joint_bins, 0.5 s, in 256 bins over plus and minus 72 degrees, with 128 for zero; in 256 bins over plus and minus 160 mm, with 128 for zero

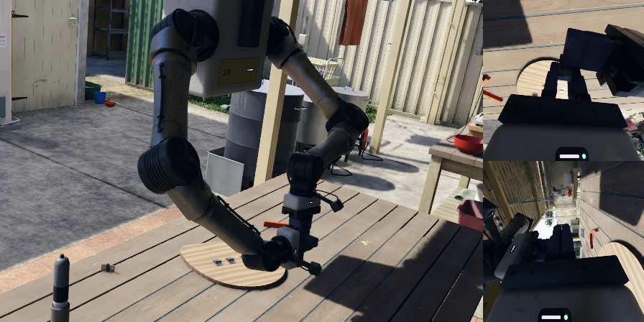R joints 38 41 -92 81 22 41 105, 429 -105 208, 27 96 -1, 11 -5 -99, 1. L joints 55 6 -97 91 -132 79 76, 390 -88 215, 11 -5 -99, -27 -96 2, 20. Torso joints 570. Base. Camera 885 -1315 801, -47 83 -30, 84 53 13

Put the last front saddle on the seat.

128 128 128 128 128 128 128 44 128 128 128 128 128 128 128 0 128 128 128 128
